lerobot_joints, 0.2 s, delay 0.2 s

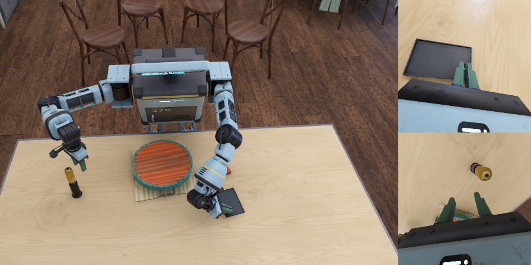R joints 117 71 -71 106 -85 107 -100, 456 -414 247, -1 0 -100, -71 -71 1, 44. L joints 115 4 -129 52 84 -98 -33, 596 247 30, -9 75 -65, 99 12 0, 6. Torso joints 387. Base. Camera 1505 -17 1495, -70 8 -71, 9 100 3
{"right_j1.pos": 116.5, "right_j2.pos": 71.4, "right_j3.pos": -70.8, "right_j4.pos": 106.0, "right_j5.pos": -85.5, "right_j6.pos": 107.3, "right_j7.pos": -99.9, "right_grip.pos": 40, "left_j1.pos": 115.1, "left_j2.pos": 3.7, "left_j3.pos": -129.0, "left_j4.pos": 52.2, "left_j5.pos": 84.0, "left_j6.pos": -97.8, "left_j7.pos": -33.5, "left_grip.pos": 5, "t1.pos": 387.0, "forward.pos": 0.0, "left.pos": 0.0, "turn_left.pos": 0.0}

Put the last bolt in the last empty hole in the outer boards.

{"right_j1.pos": 115.7, "right_j2.pos": 71.5, "right_j3.pos": -71.3, "right_j4.pos": 106.0, "right_j5.pos": -85.9, "right_j6.pos": 106.5, "right_j7.pos": -100.1, "right_grip.pos": 40, "left_j1.pos": 123.2, "left_j2.pos": 11.2, "left_j3.pos": -121.8, "left_j4.pos": 66.9, "left_j5.pos": 90.6, "left_j6.pos": -99.9, "left_j7.pos": -35.0, "left_grip.pos": 0, "t1.pos": 392.1, "forward.pos": -0.1, "left.pos": 0.2, "turn_left.pos": 0.0}
